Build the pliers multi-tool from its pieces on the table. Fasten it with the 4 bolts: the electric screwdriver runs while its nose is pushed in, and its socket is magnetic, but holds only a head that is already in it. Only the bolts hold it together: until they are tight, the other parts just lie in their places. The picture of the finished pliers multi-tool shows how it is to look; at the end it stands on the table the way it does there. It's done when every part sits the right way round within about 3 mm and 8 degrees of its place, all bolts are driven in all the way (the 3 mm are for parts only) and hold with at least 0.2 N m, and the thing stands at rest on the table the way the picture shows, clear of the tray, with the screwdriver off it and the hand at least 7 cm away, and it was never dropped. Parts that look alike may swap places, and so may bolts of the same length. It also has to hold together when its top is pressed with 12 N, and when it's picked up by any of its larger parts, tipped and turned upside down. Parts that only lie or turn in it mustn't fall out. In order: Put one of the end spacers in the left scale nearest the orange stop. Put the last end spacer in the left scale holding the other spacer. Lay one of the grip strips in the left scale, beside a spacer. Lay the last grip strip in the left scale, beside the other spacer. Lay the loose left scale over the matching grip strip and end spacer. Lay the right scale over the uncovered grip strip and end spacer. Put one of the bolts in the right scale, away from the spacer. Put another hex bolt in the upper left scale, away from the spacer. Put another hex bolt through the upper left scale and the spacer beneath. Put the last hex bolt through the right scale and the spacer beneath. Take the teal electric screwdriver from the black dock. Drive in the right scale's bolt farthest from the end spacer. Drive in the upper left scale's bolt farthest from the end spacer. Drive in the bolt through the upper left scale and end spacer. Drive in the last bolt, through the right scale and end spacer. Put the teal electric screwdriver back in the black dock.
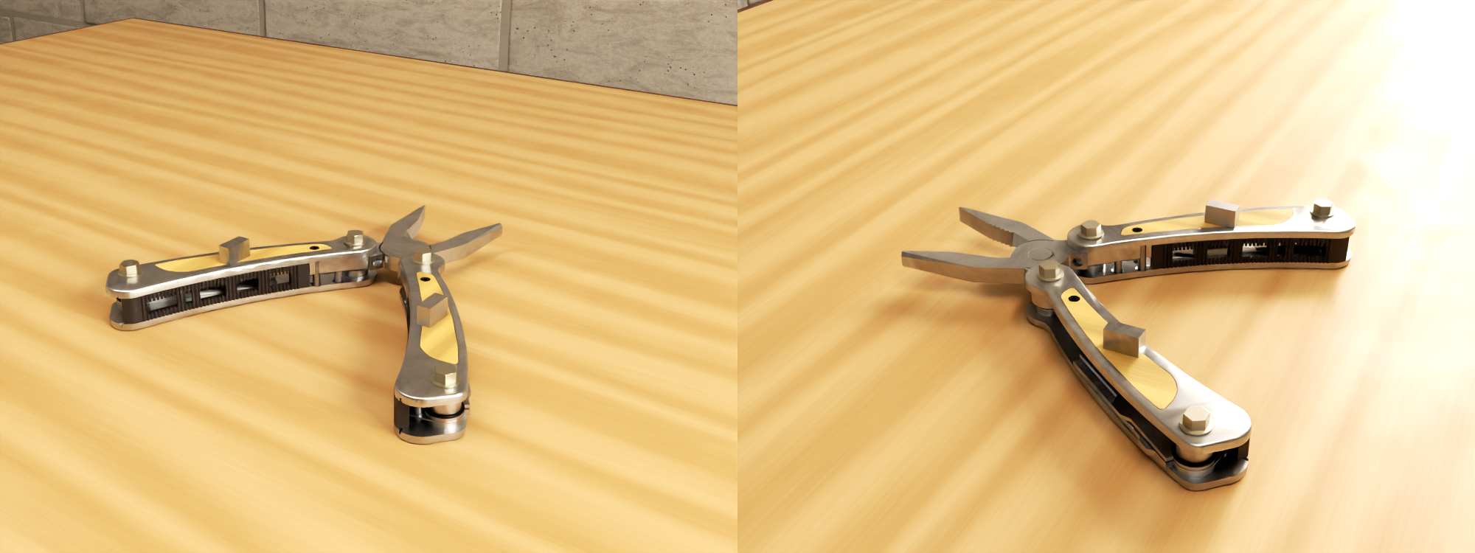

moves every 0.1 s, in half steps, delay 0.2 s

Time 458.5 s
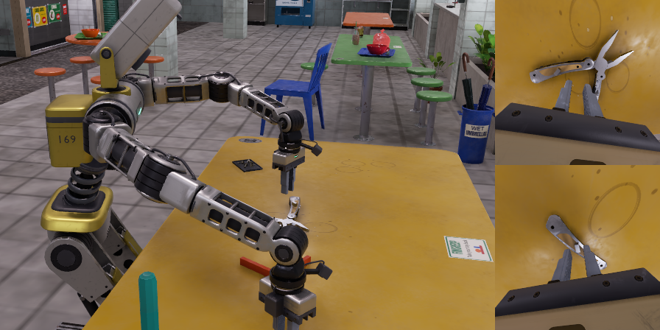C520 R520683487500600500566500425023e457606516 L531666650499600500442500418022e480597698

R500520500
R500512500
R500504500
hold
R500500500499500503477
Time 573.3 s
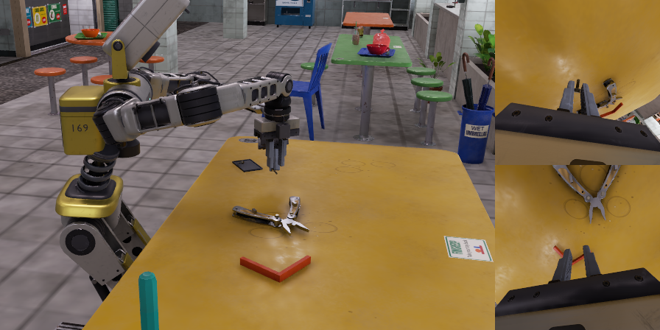C520 R519631609500600500590500543022e474576553 L526674711505584447571459442014e458610761

L535496412478450537500
L536494414480450536500
L534494415480452536500
L530496424482458532500
L526504439485466526500
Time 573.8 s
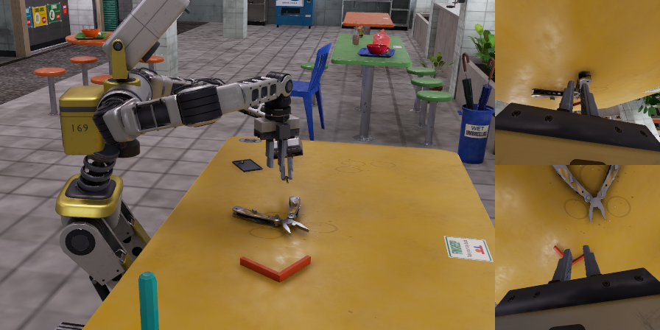C520 R519631609500600500590500543022e474576553 L535672688505575434597482487014e468614749

L519514459491476515500
L509522478494486509500
L505520492498494504500
L502516499
L500510500
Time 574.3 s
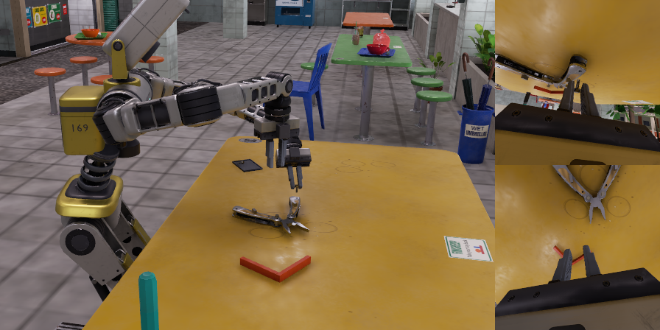C520 R519631609500600500590500543022e474576553 L540675675509569428599499511014e472618742

hold
hold
hold
hold
hold
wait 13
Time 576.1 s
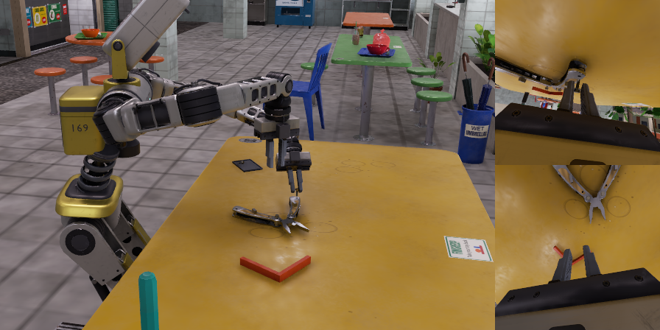C520 R519631609500600500590500543022e474576553 L541677675509569428599499511014e472619741

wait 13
L500502500
L502506499
L502508499
L500506500
L498506501
L500506500
L500506500
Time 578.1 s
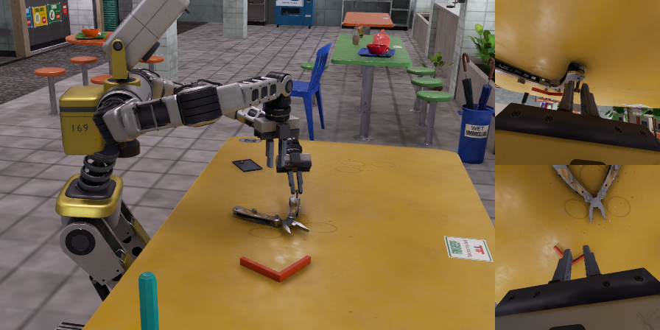C520 R519631609500600500590500543022e474576553 L541678675509569428599499511014e472619741

hold
L500502500
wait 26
L500502500
L500504500
L500506500
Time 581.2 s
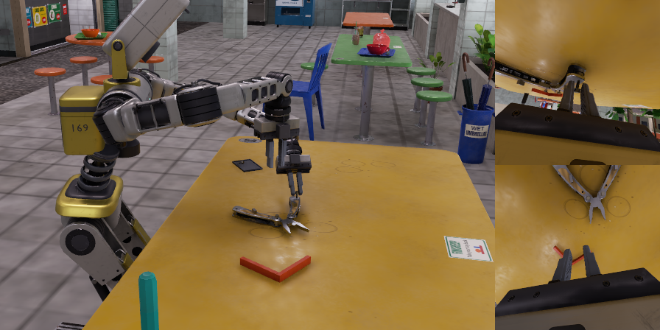C520 R519631609500600500590500543022e474576553 L541679675509569428599499511014e472620740

L500504500
L500502500
L500502500500500500514
L500502500500500500510
L500500500
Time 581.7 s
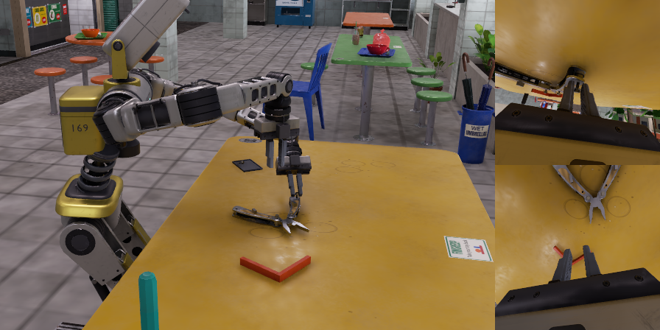C520 R519631609500600500590500543022e474576553 L541680675509569428599499511014e472621740

hold
hold
hold
hold
hold
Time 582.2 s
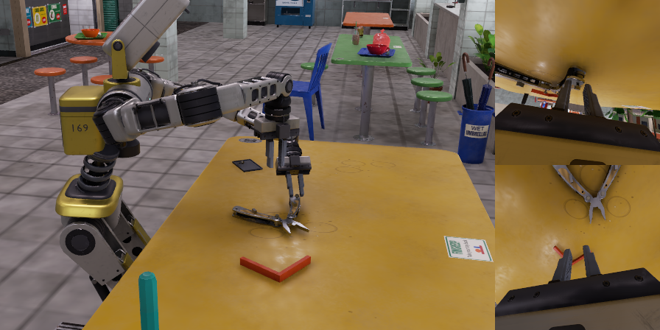C520 R519631609500600500590500543022e474576553 L541680675509569428599499511024e472621740

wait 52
L500494500
L500488500
L495476508500504500500
L489468516500512500500
L479466534502524499500
L470472554502536499500
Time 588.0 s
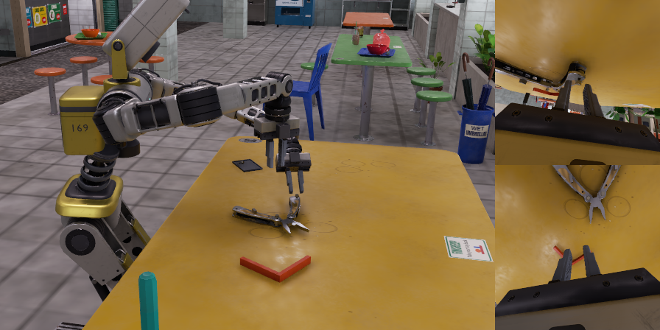C520 R519631609500600500590500543022e474576553 L540676677506569428600499508024e472618742

L460484575503548498500
L450496590502558496500
L446500598502564496500
L446504598503566498500
L447506597503566498500
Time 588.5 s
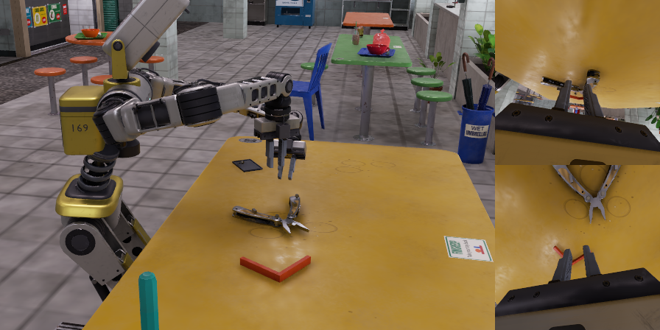C520 R519631609500600500590500543022e474576553 L529672697477571434593497464024e472615743

L448508601503564498503
L447506604503564498500
L449506603505564497496
L451506602504564495500
L451506606504566495500
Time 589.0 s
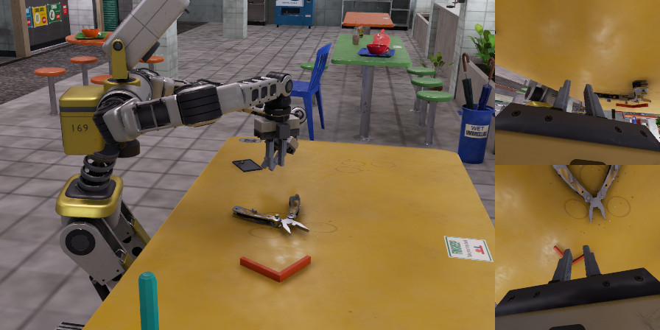C520 R519631609500600500590500543022e474576553 L515673724447574459557496418023e475614738

L451506606505564497500e483478537
L454504604503564498500
L458504602503564498500
L459506604503562498500
L465506595502556496500
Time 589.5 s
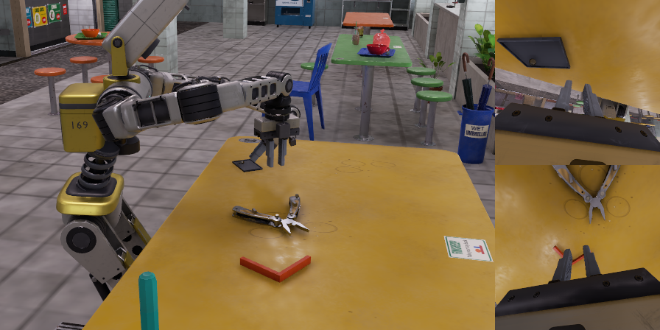C520 R519631609500600500590500543022e474575552 L502675752436576497502498400023e469609748

L470510580502550496500
L480516558502536496500
L487520536502522499500
L495520518500510500500
L499518506500504500500
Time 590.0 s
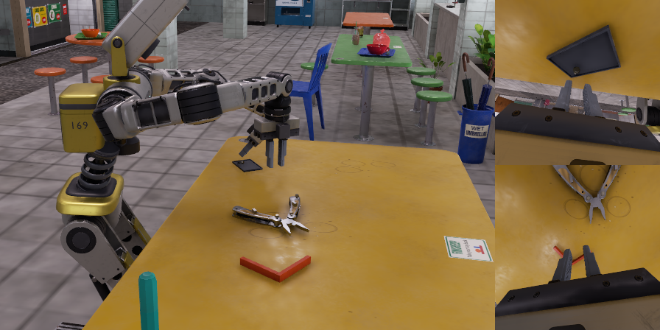C520 R519631609500600500590500543022e474575552 L495678770442578523463500407023e461606759

L500510500
hold
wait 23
L500502500
L500506500
L500512500
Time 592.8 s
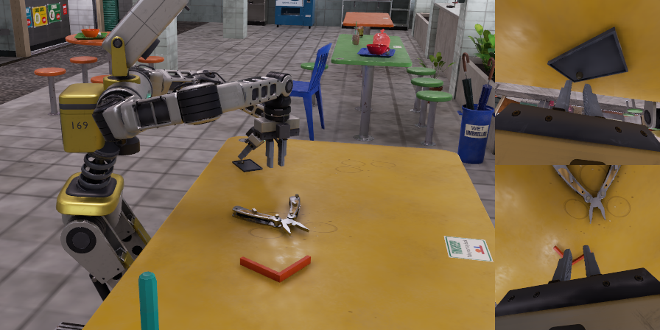C520 R519631609500600500590500543022e474575552 L495680771442578524462500408023e461607759

L500520500
L498524501
L498520501
L500514500
hold
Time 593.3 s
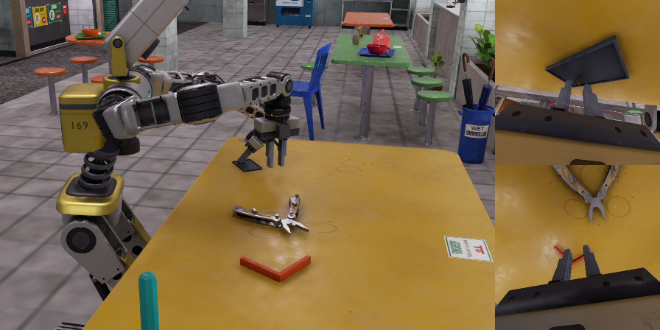C520 R519631609500600500590500543022e474575552 L495685771442578524462500408023e462610757

L500500500501500502500
L500500500501500502477
hold
hold
hold
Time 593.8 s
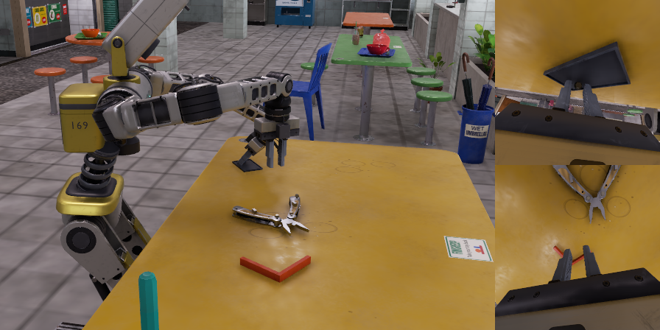C520 R519631609500600500590500543022e474575552 L495686771441577524462500408014e463611756

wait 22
L500494500
L500486500
L500474493498500497500
L500464481496502493500
L499460458491504489500
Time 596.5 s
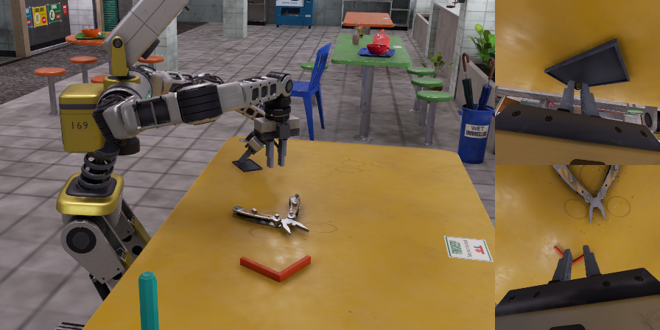C520 R519631609500600500590500543022e474575552 L495682770443579524461500408014e462609758

L501466433486508485500
L500478413482510478500
L497492398477512474500
L496498389476512473500
L497500386476512473500
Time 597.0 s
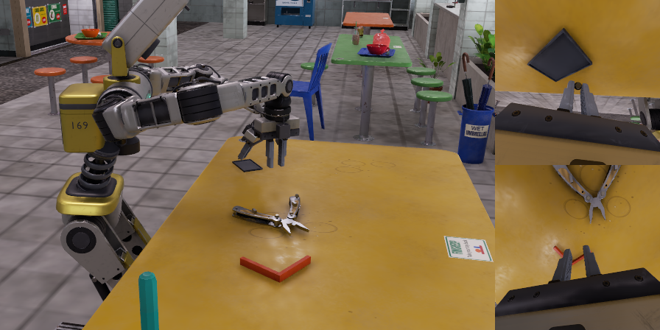C520 R519631609500600500590500543022e474575552 L495676752458589517454495412014e454602766

L497500386475514471500
L497500386475514471500e490498506
L497498386475514471500
L499496385475514471500
L499498385475514471500
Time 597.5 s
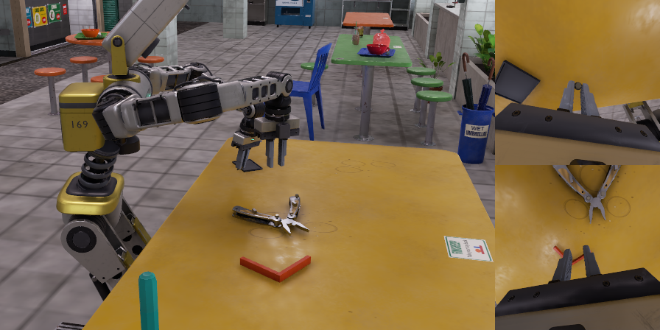C520 R519631609500600500590500543022e474574552 L494675721485599500441491420014e451602768

L499494385475514471500
L497494386475514471500e518510487
L497494386475512471500
L497492386475514471500
L496492384475514471500
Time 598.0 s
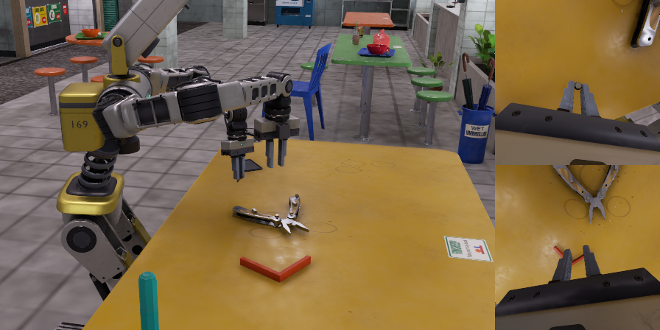C520 R519631609500600500590500543022e474575552 L494674691510597479429492430014e455605765

L494492386476514473500e533528465
L493492387476514473500
L494496400479512473500
L496500418482510478500
L499510442486506485500
